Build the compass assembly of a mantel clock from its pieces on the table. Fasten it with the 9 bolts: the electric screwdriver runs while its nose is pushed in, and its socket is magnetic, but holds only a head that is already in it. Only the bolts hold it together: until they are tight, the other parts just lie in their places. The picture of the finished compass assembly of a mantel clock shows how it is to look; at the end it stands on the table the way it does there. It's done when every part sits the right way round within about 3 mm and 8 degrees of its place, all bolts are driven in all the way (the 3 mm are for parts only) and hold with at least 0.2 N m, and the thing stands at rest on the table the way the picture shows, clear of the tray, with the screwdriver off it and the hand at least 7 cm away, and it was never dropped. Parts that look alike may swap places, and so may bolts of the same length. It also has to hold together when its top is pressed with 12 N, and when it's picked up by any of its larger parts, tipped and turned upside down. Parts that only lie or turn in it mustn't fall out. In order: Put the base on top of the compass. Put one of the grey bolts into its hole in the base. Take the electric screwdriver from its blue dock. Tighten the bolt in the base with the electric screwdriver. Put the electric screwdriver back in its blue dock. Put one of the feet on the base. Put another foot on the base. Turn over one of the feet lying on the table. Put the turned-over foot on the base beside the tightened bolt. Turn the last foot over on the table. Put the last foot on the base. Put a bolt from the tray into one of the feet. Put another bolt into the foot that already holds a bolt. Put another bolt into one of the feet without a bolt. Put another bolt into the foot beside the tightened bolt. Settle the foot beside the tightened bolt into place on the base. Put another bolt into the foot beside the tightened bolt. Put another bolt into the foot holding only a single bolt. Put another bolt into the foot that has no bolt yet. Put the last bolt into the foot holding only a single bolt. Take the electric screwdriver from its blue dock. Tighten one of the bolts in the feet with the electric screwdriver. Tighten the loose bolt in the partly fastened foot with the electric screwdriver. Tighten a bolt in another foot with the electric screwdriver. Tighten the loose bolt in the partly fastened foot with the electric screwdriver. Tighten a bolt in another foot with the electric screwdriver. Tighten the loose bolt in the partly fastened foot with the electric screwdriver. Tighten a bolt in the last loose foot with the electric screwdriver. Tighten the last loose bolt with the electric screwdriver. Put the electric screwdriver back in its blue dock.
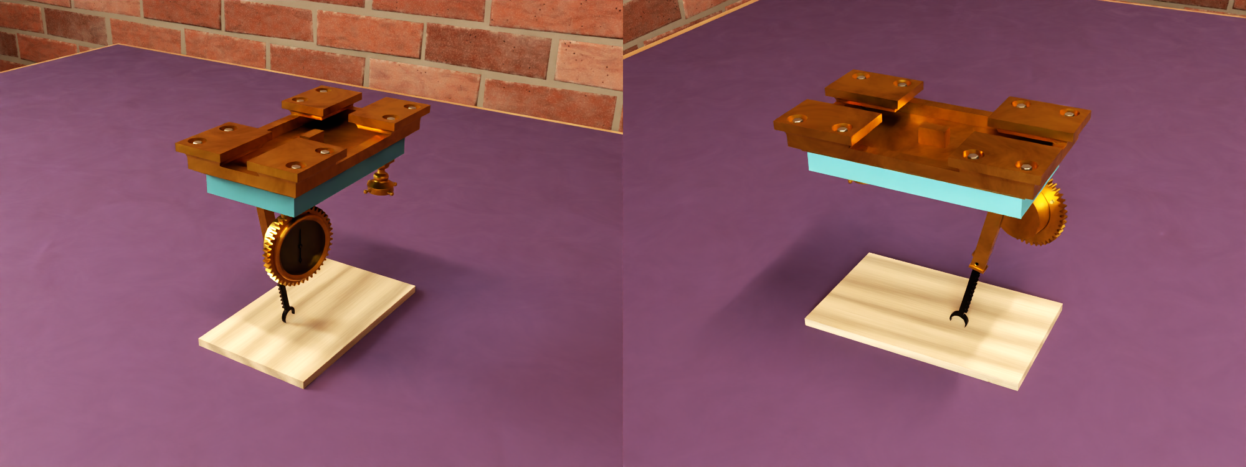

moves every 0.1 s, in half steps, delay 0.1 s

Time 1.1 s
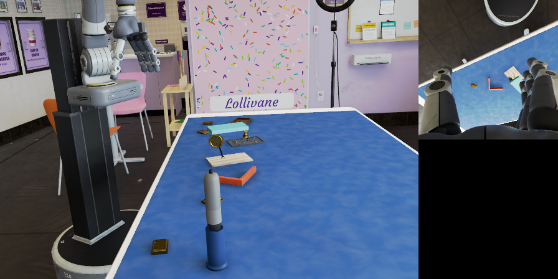C517 R432533580501600499551500586152t500408676i530590678m500590678r470590678e386437663

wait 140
Ri500506497r500506497
Ri500517492r500517492
Ri500522488r500522488
Ri500523487r500523487
Ri500518488r500518488
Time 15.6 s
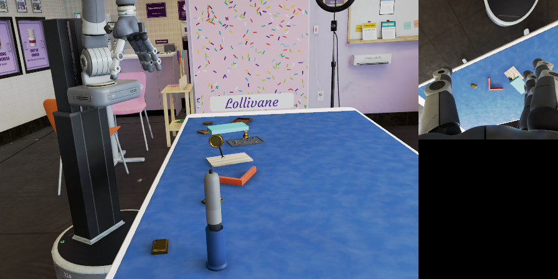C517 R432533580501600499551500586152t500408676i530607670m500590678r470607670e386437663

Ri500514489r500514489
hold
hold
Ri500505496r500505496
hold
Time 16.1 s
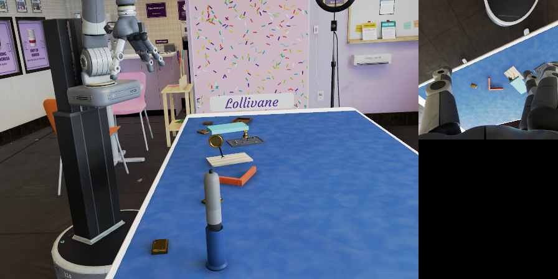C517 R432533580501600499551500586152t500407676i530622660m500590678r470622660e386437663

Ri500504497r500504497
Ri500501499r500501499
R500494500
R501480503
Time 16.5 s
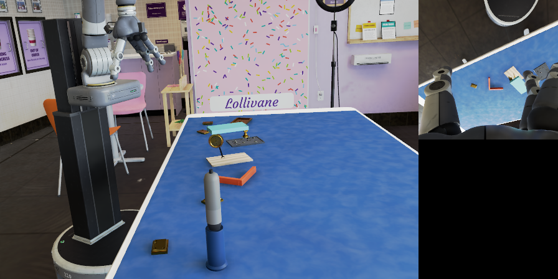C517 R432533580501600499551500586152t500407676i530624658m500590678r470624658e385437663

R507474514t500505500m500495500
R523494540500498500500
R541520563t500510500m500491500
R549534574500498500500t500505501i500501499m500496501r500501499
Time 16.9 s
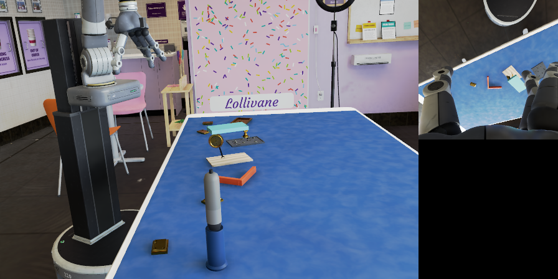C517 R436531586501600499551500586150t500412676i530623659m500585679r470623659e384436667

R549538578t500509503i500498502m500485504r500498502
R550538581503498499500t500517504i500495504m500471504r500495504
R557538582503496499500t500518503i500491507m500471503r500491507
R559542581t500521502i500491507m500469500r500491507
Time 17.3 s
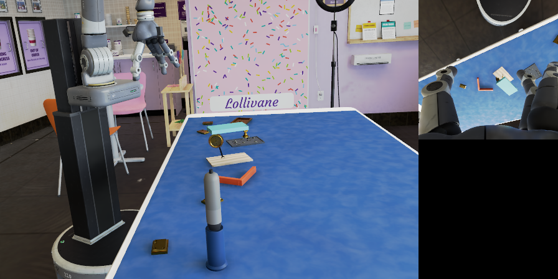C517 R449540606501600500549500587108t500428680i530616664m500559683r470616664e384436671

R557546582501496498500t500515499i500492506m500483498r500492506
R555546581t500518498m500481496
R554546583503498499500t500523495i500497502m500482493r500497502
R552546586503496499500t500525493m500478491
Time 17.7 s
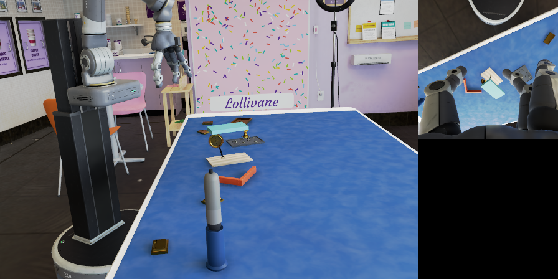C517 R460550622501600500548500588070t500444679i530608670m500538680r470608670e388436671

R550544587i500497502m500486494r500497502
R550542586502498496500t500521494i500499500m500483493r500499500
R552540582502496496500t500511496i500499501m500494497r500499501
R553540580t500510496i500500499m500493496r500500499
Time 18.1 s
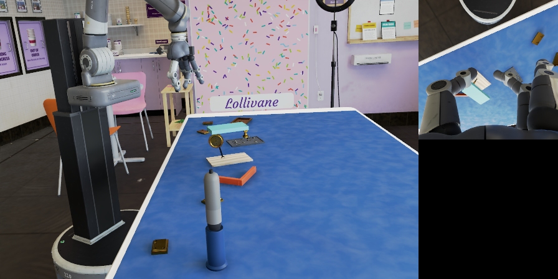C517 R471559641501600501546499589024t500469673i530605672m500517671r470605672e395438670

R552542582t500505496i500505497m500497494r500505497
R552544582503498499500t500501495i500509494m500504494r500509494
R553544580503496499500t500497491i500515489m500512493r500515489
R553542576502496496500t500491491i500513490m500518495r500513490
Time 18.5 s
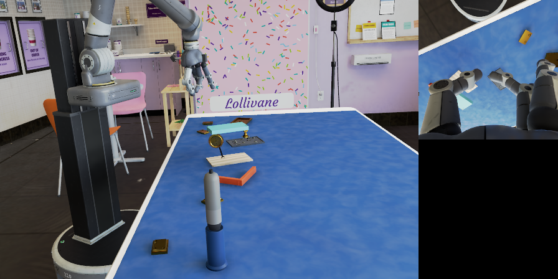C517 R484570661501600502544498590018t500475666i530613667m500517663r470613667e407441670

R553540576502496496500t500493493i500508493r500508493
R553544580i500505495r500505495
R556548584501498498500t500495501i500506495r500506495
R550544586501498498500t500497501
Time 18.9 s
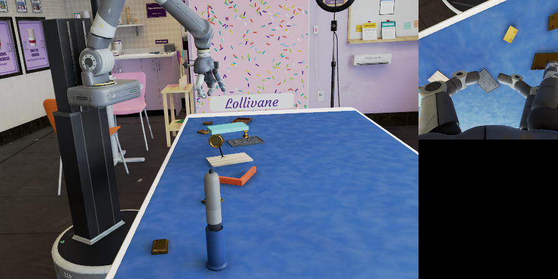C517 R495579677501600503542497590038t500469659i530620661m500530660r470620661e421448672

R547540584502496496500t500499499
R548540582
R550542581501496498500
R552542582
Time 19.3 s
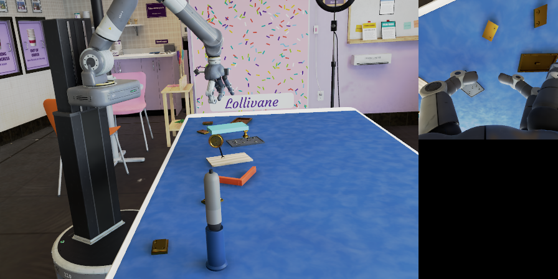C517 R506588696502600503541497591040t500467658i530625657m500531660r470625657e434456678

R553540580503498499500
R552542577504498497500
R552544577502496496500
R551544584
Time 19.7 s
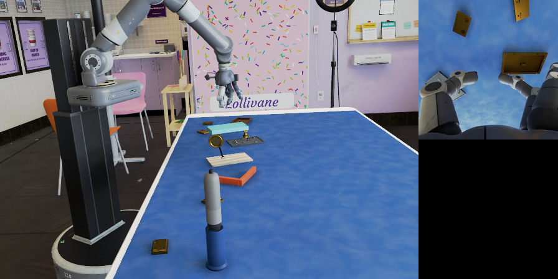C517 R517598714501600504539496592040t500467658i530625657m500531660r470625657e446468686

R552542586501498498500
R555544581502498496500
R551546570502496496500
R536546555
